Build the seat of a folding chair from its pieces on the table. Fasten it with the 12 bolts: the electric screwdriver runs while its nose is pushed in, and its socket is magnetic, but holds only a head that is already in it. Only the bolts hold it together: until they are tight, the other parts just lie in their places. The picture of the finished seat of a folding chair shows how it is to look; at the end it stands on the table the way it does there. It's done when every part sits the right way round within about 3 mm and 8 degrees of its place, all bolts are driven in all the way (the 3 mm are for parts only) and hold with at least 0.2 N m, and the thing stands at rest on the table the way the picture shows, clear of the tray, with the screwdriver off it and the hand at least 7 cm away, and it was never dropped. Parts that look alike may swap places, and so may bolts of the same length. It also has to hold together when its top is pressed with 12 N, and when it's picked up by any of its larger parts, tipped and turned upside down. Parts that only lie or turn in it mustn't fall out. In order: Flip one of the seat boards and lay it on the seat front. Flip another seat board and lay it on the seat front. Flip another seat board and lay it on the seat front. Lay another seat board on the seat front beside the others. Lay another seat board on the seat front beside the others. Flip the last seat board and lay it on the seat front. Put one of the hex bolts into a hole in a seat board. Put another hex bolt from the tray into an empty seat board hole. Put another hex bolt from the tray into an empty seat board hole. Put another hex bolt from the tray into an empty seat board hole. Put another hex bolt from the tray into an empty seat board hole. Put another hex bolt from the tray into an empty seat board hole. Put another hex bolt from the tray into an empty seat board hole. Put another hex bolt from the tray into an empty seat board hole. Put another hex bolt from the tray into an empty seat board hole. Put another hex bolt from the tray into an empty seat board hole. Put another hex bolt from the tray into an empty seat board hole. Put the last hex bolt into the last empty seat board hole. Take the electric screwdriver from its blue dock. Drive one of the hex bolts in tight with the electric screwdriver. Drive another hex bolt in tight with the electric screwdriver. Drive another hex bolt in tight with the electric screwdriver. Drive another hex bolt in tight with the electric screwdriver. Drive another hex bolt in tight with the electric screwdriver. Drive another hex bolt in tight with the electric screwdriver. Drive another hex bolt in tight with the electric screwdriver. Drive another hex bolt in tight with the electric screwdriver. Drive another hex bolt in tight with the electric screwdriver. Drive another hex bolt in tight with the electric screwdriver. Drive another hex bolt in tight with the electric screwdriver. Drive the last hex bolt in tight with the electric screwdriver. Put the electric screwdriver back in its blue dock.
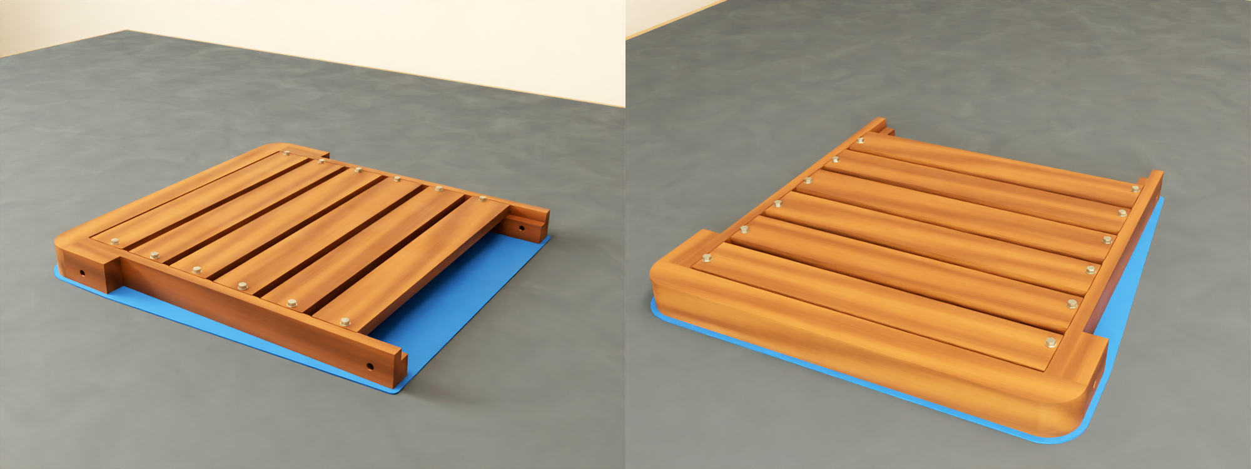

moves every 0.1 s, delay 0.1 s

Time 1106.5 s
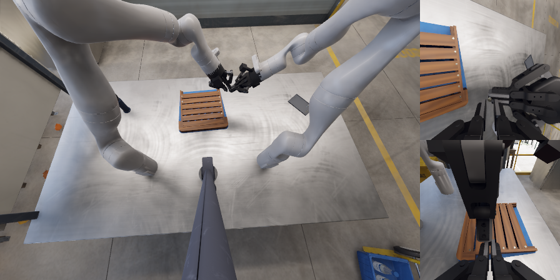C568 R529650381424565495494500600002e592535339 L523645379553585502584447505012e440535325

hold
hold
L500500500500500500497
hold
L500500500
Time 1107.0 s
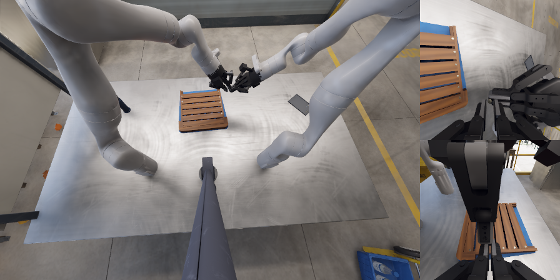C568 R529650382424565495494500600002e592535339 L523646379553585502584447505009e440536325

hold
L500500500500500500492
hold
hold
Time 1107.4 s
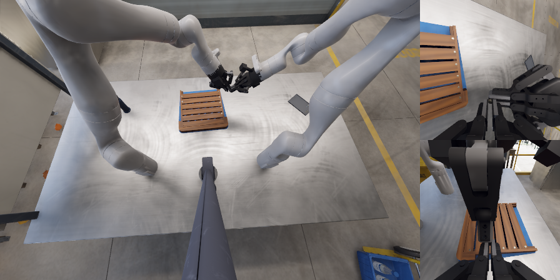C568 R529650382424565495494500600002e592535339 L523646379553585502584447505006e440536325

hold
hold
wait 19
R500500500500500500504
hold
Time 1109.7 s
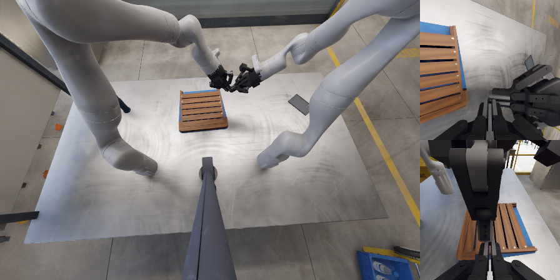C568 R529650382424565495494500600002e592535339 L523646379553585502584447505005e440536325

hold
hold
R501500500
R506498500
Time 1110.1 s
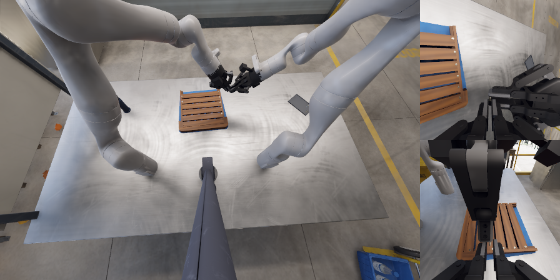C568 R529650381424565495494500600010e592535339 L523646379553585502584447505005e440536325

R513495501499501500500
R524495502496504498500 L496502500500500501500
R535498502492508496500 L489505501500500502500
R543504503488513493500 L477511501500499505500
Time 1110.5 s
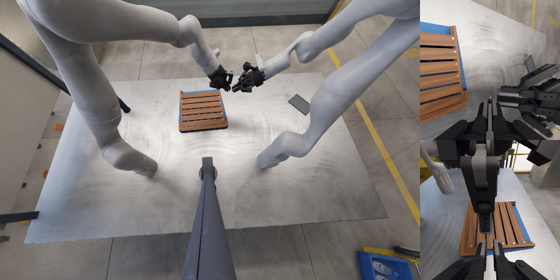C568 R537648382425566496499504600010e593534336 L522647379552585502585448505005e440536325

R546512503484516491500 L465517503499499508500
R546516503482518490500 L458522503499499510500
R546516503482520490500 L454525504499499511500
R546515503482520490500 L453525502499499512500
